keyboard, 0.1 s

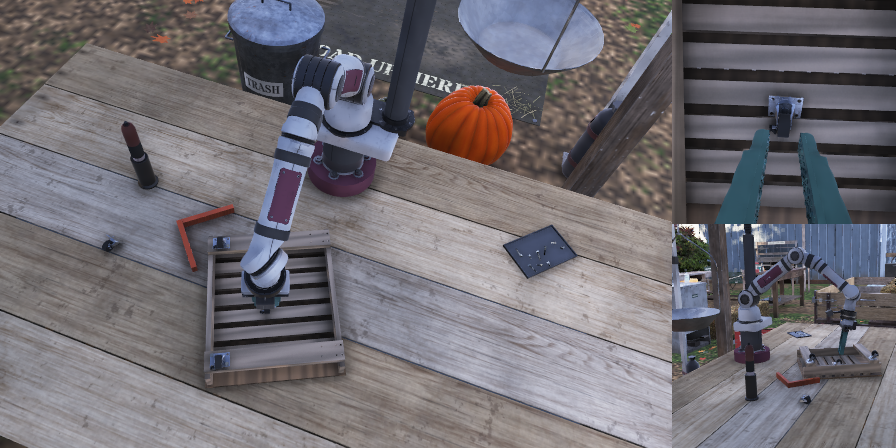R -73 909 423, -4 98 18, 100 3 6, 24. Camera 986, 6 83 56, 100 -7 0

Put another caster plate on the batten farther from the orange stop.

-
